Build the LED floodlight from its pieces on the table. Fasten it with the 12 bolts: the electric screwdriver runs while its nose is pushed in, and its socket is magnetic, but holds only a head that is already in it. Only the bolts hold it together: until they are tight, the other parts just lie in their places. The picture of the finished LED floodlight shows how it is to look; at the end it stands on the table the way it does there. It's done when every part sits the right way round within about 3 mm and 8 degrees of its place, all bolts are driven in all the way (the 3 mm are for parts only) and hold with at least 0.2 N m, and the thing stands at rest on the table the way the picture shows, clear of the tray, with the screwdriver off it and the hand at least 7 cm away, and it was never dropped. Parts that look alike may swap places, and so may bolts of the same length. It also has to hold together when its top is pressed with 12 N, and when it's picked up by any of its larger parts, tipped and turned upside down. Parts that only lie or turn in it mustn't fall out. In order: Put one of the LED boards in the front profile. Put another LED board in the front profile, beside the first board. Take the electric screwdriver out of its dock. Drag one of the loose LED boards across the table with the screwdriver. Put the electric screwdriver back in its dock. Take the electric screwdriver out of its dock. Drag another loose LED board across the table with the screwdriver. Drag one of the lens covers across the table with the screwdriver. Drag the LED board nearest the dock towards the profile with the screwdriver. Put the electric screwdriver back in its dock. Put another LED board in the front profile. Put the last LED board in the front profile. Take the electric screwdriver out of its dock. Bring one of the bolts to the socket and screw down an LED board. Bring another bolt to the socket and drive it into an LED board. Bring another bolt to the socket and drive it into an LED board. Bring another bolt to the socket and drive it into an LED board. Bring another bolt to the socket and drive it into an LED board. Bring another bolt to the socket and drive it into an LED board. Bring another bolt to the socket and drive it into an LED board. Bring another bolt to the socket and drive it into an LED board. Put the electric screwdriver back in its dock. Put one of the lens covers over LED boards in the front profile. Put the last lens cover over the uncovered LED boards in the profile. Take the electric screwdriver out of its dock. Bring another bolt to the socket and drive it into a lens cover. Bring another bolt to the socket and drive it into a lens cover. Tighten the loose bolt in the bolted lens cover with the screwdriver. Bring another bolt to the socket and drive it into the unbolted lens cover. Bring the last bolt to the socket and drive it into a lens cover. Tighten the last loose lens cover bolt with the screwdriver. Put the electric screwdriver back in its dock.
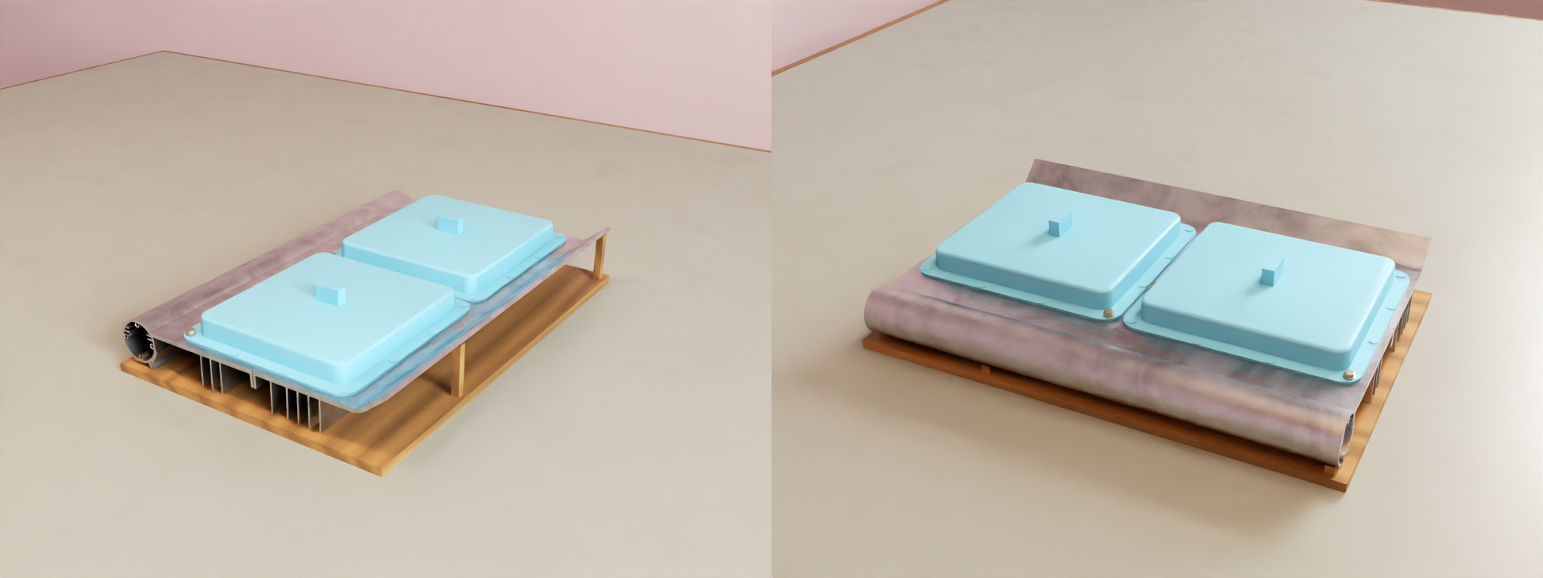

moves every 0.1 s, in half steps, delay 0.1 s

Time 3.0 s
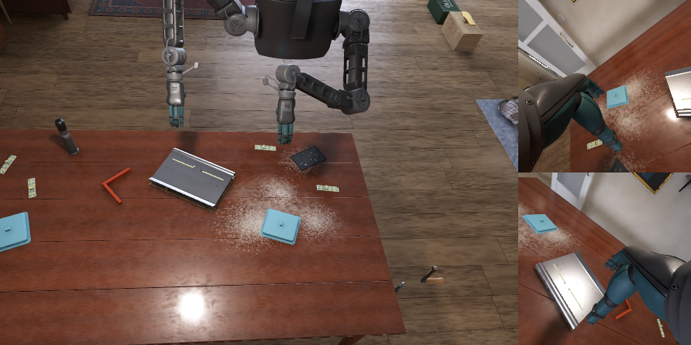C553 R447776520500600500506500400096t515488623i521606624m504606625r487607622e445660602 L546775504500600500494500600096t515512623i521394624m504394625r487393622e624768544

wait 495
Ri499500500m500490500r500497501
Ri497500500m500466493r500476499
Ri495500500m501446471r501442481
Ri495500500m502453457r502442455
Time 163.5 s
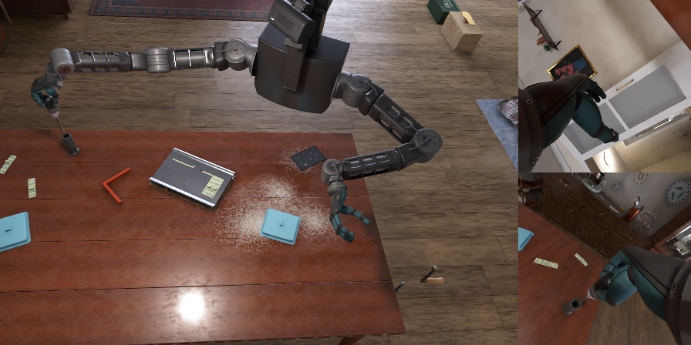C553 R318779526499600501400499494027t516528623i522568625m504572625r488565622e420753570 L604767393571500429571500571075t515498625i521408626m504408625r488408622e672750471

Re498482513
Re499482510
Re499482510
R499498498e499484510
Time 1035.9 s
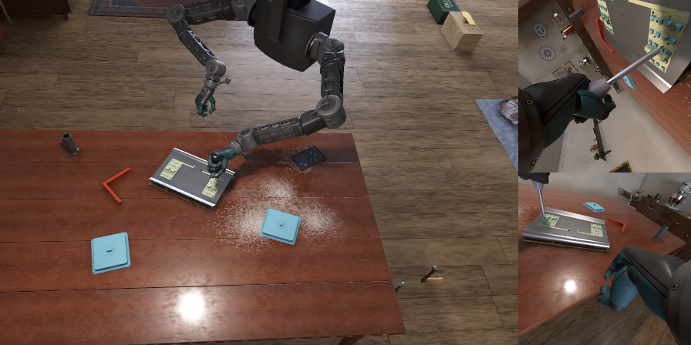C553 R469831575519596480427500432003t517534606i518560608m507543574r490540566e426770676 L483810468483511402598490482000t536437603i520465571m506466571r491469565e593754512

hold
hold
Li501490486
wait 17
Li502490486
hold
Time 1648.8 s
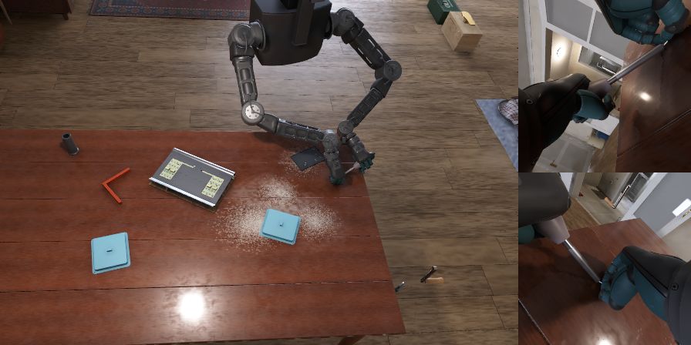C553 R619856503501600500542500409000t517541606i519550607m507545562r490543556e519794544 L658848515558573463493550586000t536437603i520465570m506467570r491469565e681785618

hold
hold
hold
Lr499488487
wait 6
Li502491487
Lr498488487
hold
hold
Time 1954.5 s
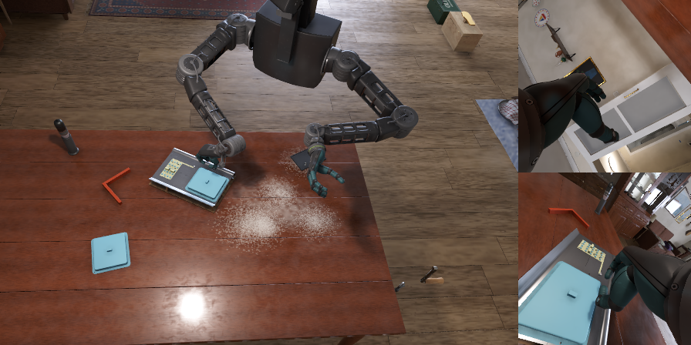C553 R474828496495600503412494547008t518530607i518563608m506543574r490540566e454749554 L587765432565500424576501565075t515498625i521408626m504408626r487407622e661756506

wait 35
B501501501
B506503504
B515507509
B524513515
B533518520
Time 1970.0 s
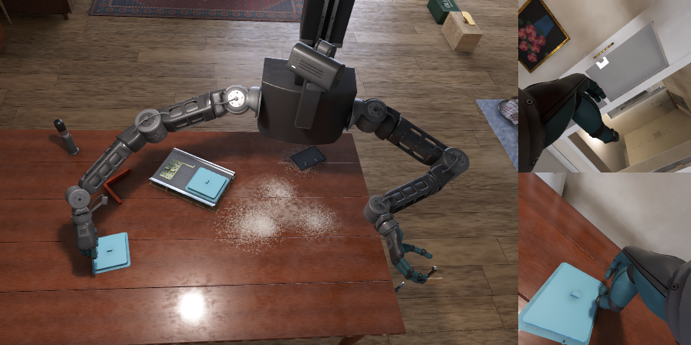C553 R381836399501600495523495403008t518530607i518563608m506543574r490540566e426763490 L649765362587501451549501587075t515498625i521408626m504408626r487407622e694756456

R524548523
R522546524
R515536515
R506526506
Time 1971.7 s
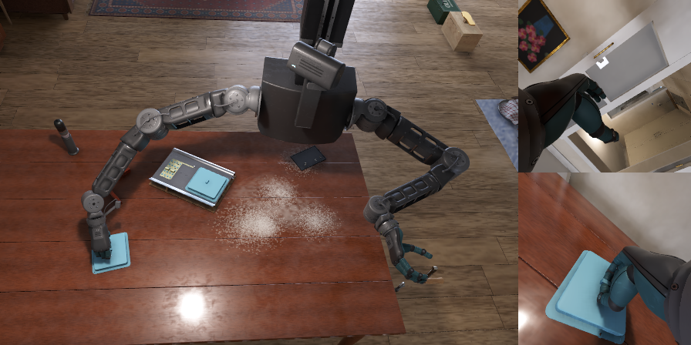C553 R387852404501600495523495403000t518534606i519555608m506543574r490540566e426766494 L649765362587501451549501587075t515498625i521408626m504408626r487407622e694756456

Rt500502498i500498498m500500498r500500498
Rt500504499i500498498m500500497r500500497
Ri500497498m500500497r500500497
R500500500t500503499i501496498m500500497r500500497
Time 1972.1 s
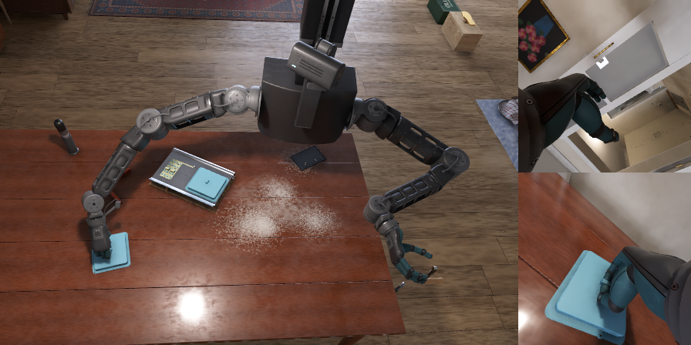C553 R387852405501600495523495403000t518535606i519554607m506544571r490540563e426766494 L649765362587501451549501587075t515498625i521408626m504408626r487407622e694756456

Rm500500497r500500497
Rm500500497
Rt500503499m500500497r500501497
Rm500500497
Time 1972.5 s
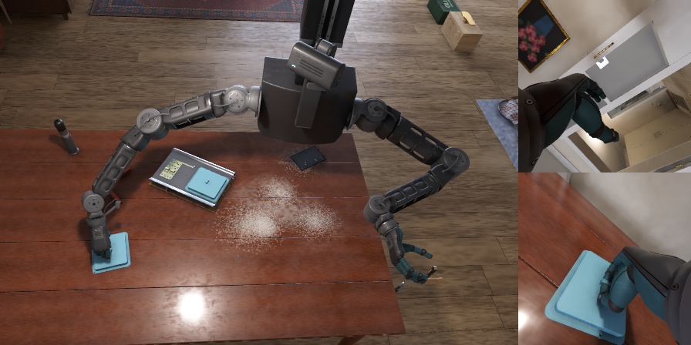C553 R387852405501600495523495403000t518535606i519554607m506544568r490540560e426766494 L649765362587501451549501587075t515498625i521408626m504408626r487407622e694756456

Rm500500497
Rm500501498r500501499
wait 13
Ri500496499
hold
hold
hold
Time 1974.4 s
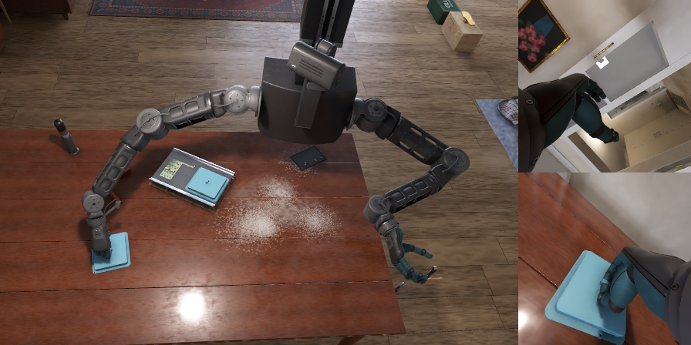C553 R387852404501600495523495403000t518535606i519554608m506545564r490542558e426766494 L649765362587500451549501587075t515498625i521408626m504408626r487407622e694756456

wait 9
R500500500
R498484501
R498462501
R498436501t500505498i501495497
R500420500
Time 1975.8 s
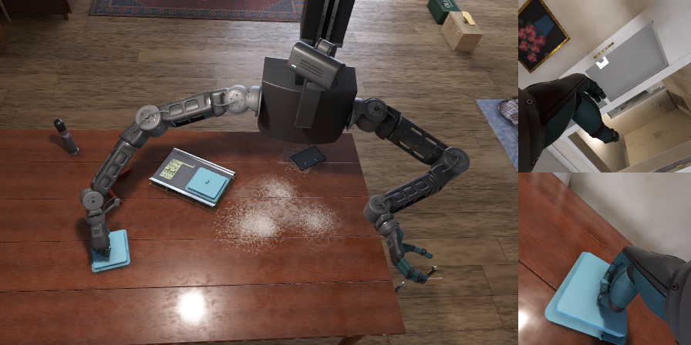C553 R387844405501600495523495403000t517535606i519554608m506545564r490542558e424762497 L650765362587500451549501587075t515498625i521408626m504408626r487407622e694756456

R500412500
R499412498
R499426498
R502446499
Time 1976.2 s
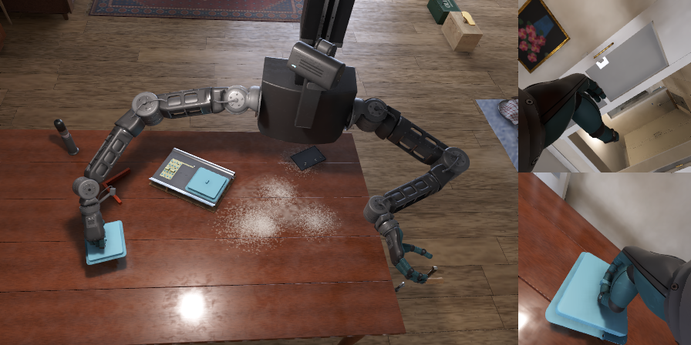C553 R387828405501600495523495403000t517535606i519554608m506545564r490542558e422754502 L649765362587500451549501587075t515498625i521408626m504408626r487407622e694756456

R502470499
hold
hold
hold
R500500500
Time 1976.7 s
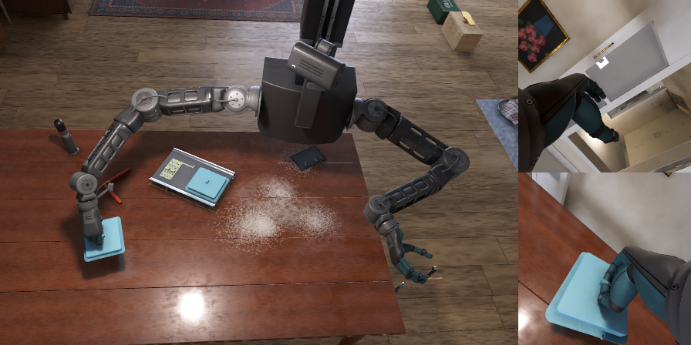C553 R387823404501600495523495403000t517535606i519554608m506545564r490542558e422751503 L650765362587500451549501587075t515498625i521408626m504408626r487407622e694756456

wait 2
B500500497
B500500491
B500500484
B500500477
B500500470
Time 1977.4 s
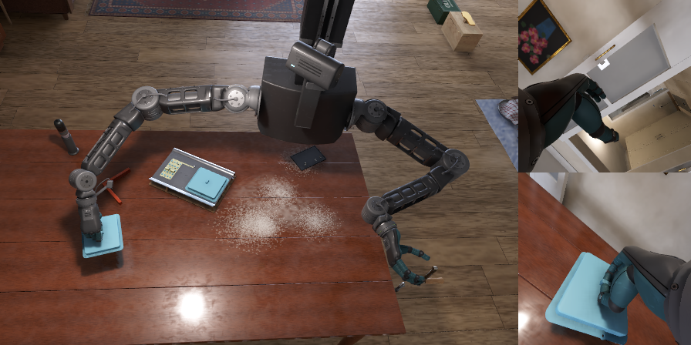C553 R383823410501600495520495402000t517535606i519554608m506545564r490542558e421751510 L644765359585500448552501585075t515498625i521408626m504408626r487407622e691756451

B500500463
B500500456
B500500450
B500500445
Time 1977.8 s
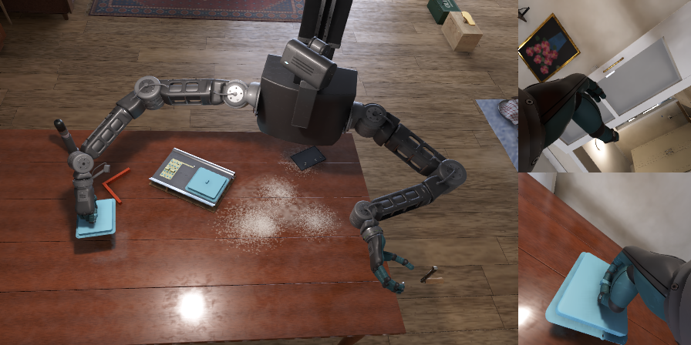C553 R372823433500600495508495400000t517535606i519554608m506545564r490542558e422751528 L625765351579500438562501579075t515498625i521408626m504408626r487407622e682756435

B500500440
B500500435
B500500431
B500500427
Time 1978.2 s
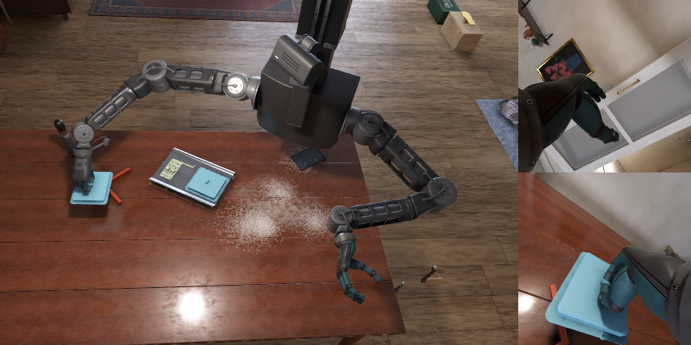C553 R361823470499600495490495401000t517535606i519554608m506545564r490542558e427751555 L594765342566501425575501566075t515498625i521408626m504408626r487407622e665756414

B500500424
B500500421
B500500418
B500500416
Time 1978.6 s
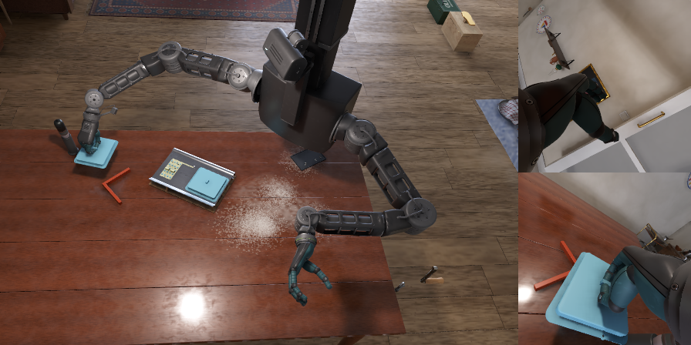C553 R356823511498600495470495405000t517535606i519554608m506545564r490542558e436751579 L559765340550500413587501550075t515498625i521408626m504408626r487407622e646756398

B500500415
B500500415
B500500415
B500500416
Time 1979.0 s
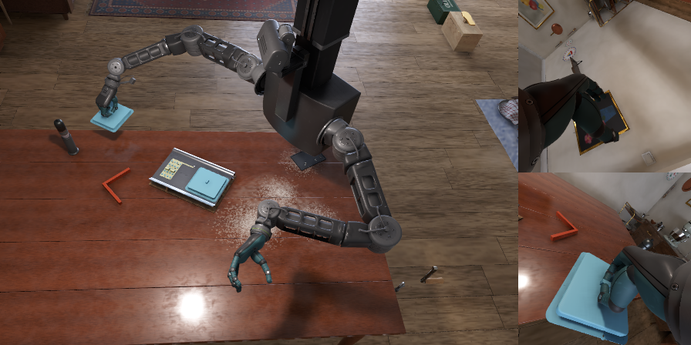C553 R362823564497600496447495415000t517535606i519554608m506545564r490542558e457751609 L515765347526500404596501526075t515498625i521408626m504408626r487407622e614756382

B500500417
B500500419
B500500422
B500500425
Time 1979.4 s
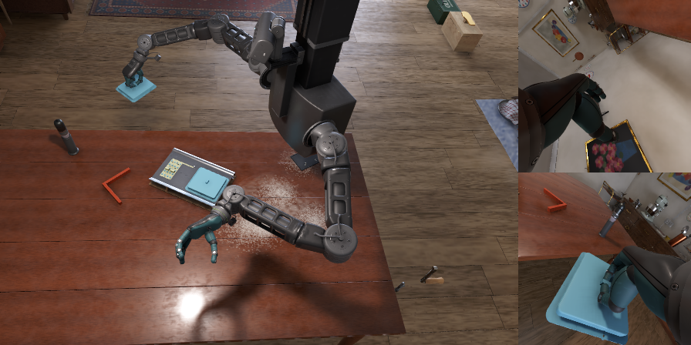C553 R380823613496600496428495431000t517535606i519554608m506545564r490542558e483751633 L475765365501501400600501501075t515498625i521408626m504408626r487407622e579756374

B500500428
B500500432
B500500437
B500500442
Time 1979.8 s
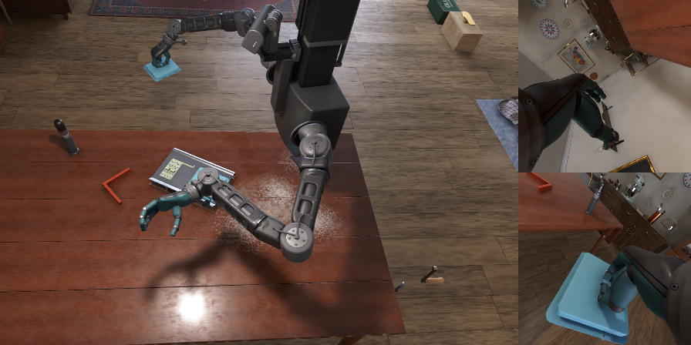C553 R406823651496600497414495448000t517535606i519554608m506545564r490542558e511751648 L445765388480501402598501480075t515498625i521408626m504408626r487407622e548756374

B500500447
B500500453
B500500459
B500500466
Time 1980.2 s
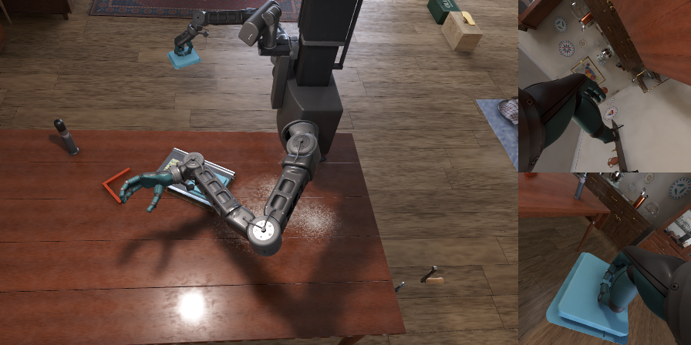C553 R433823677495600498407495464000t517535606i519554608m506545564r490542558e537751656 L424765411463501407593501463075t515498625i521408626m504408626r487407622e522756380

B500500472
B500500479
Rt501504499 B500500486
hold
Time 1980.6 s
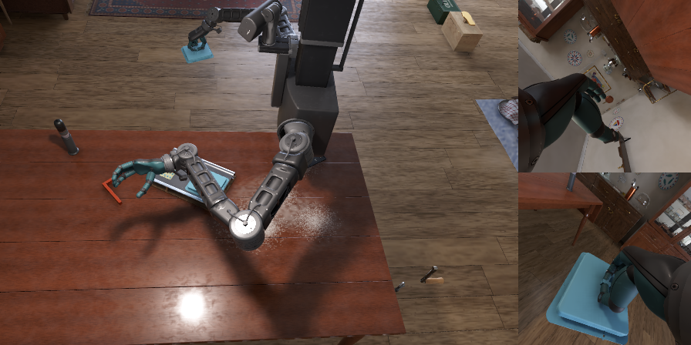C553 R446823687495600499404495472000t517535606i519554608m506545564r490542558e547751657 L417765422456501410590501456075t515498625i521408626m504408626r487407622e513756383

hold
hold
hold
hold
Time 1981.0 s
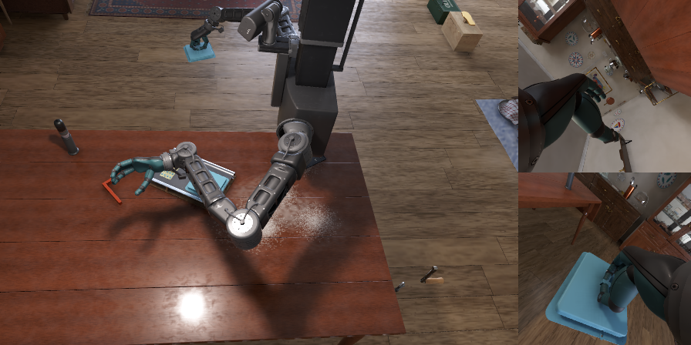C553 R447823687495600499404495472000t517535606i519554608m506545564r490542558e547751657 L416765423455500411589501455075t515498625i521408626m504408626r487407622e513756383

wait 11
Rt501504498
hold
hold
R497502490498500496500
R494504472494500494500
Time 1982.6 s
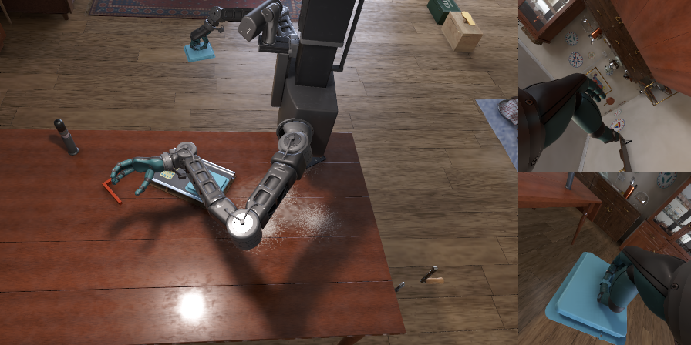C553 R447823687496600499404495472000t518535606i519554608m506545564r490542558e547752657 L416765423455501411589501455075t515498625i521408626m504408626r487407622e513756383

R487508446488500491500
R482512425482502484500
R479510411481502481500
R480504404481500478500
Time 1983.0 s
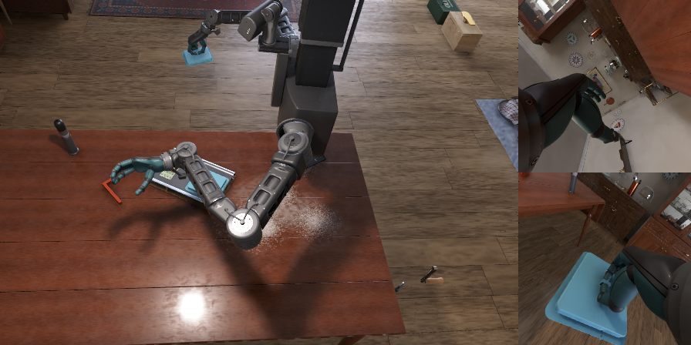C553 R444825674505599489404501473000t518535606i519554608m506545564r490542558e544754657 L416765423455501411589501455075t515498625i521408626m504408626r487407622e513756383

R483500402483500477500
R485502401485502476500
R486502398488502477500
R486502398489502479500
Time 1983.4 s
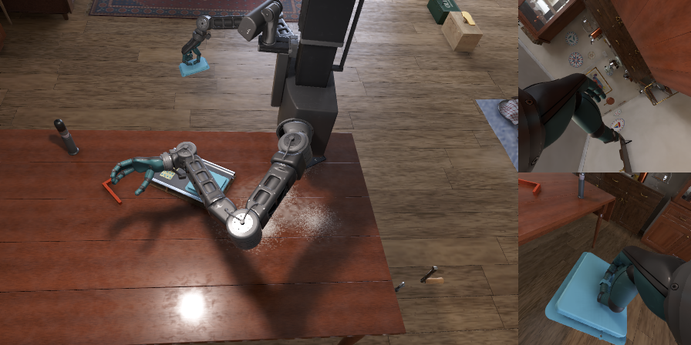C553 R441825652521595477405514473000t518535606i519554608m506545564r490542558e538757655 L416765423455500411589501455075t515498625i521408626m504408626r487407622e513756383

R486502398490502478500
R489502399492502477500e460512485
R489502399494502476500
R490500401497502477500
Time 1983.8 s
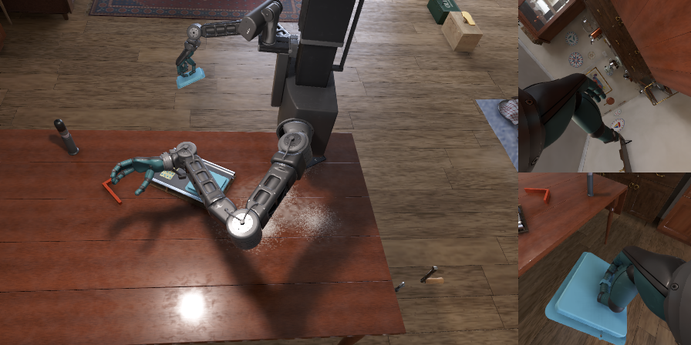C553 R439825630536589470408528473000t518535606i519554608m506545564r490542558e530760652 L416764423455500411589501455075t515498625i521408626m504408626r487407622e513755383

R492502402499502478500
R494500401502502478500
R497502402504502478500e453510476
R496500400506502478500
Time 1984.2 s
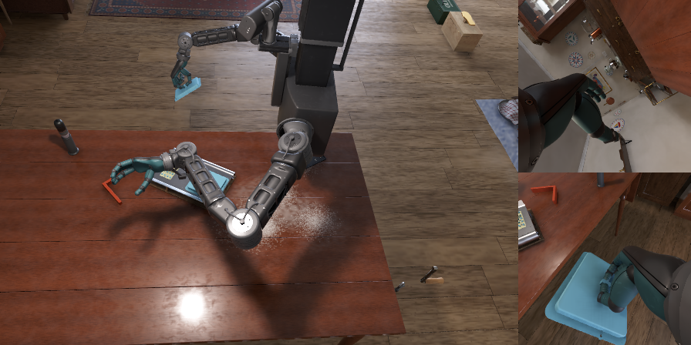C553 R438825612548582470413542475000t518535606i519554608m506545564r490542558e523764648 L416765423455500411589501455075t515498625i521408626m504408626r487407622e513755383

R498498399510504481500
R501500397511504483500
R502502399515504485500
R504502398518506488500
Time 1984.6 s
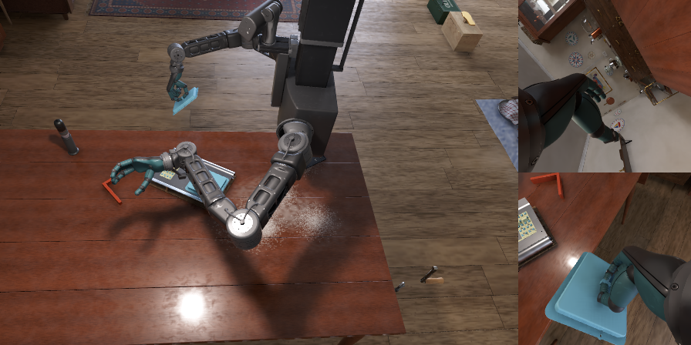C553 R438825587560575474420557481000t518535606i519554608m506545564r490542558e510766639 L416765423455500411589501455075t515498625i521408626m504408626r487407622e513756383

R503500396519508490500e447502453
R504500398521508493500t500504498
R504500398524508498500
R506502397526510502500
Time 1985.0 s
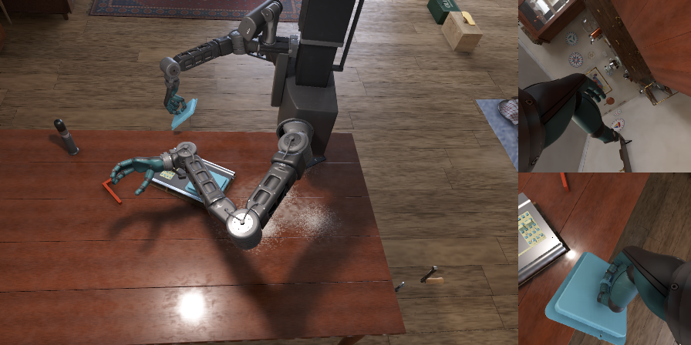C553 R439825565564575482424564495000t518535606i519554608m506545564r490542558e498767628 L416765423455500411589501455075t515498625i521408626m504408626r487407622e513756383

R506500397528512505500
R506498397529514512500e449492427
R506498397529516521500
R504496398526518527500
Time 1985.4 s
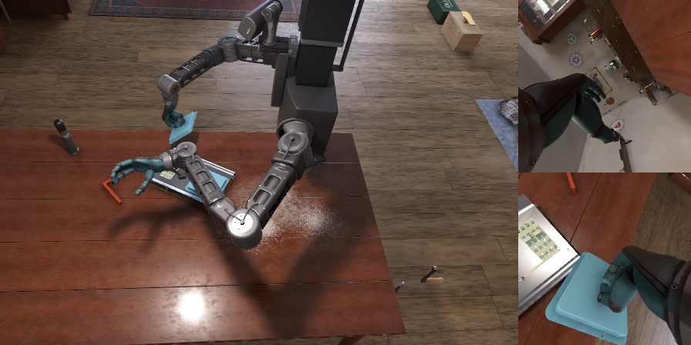C553 R440826546560580492421560513000t517535606i519554608m506545564r490542558e490767617 L416765423455500411589501455075t515498625i521408626m504408626r487407622e513756383

R503498396523518533500
R504498398520518541500e467492413
R507500399516518546500
R508500402510518552500
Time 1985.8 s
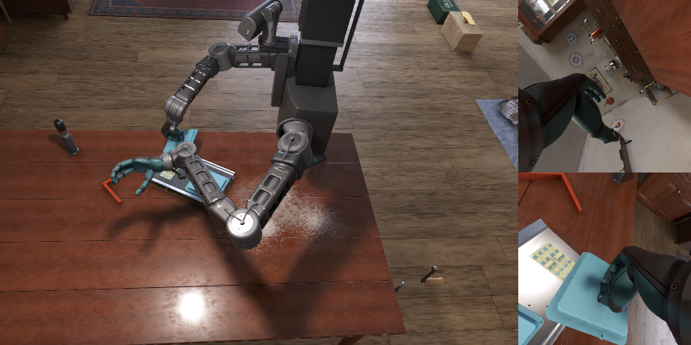C553 R439826522534594501412531535000t517535606i519554608m506545564r490542558e481765594 L416765423455500411589501455075t515498625i521408626m504408626r487407622e513756383

R513518411503514551500
R514546424500510546500
R510560447497506531500e506528444
R504556473497504515500
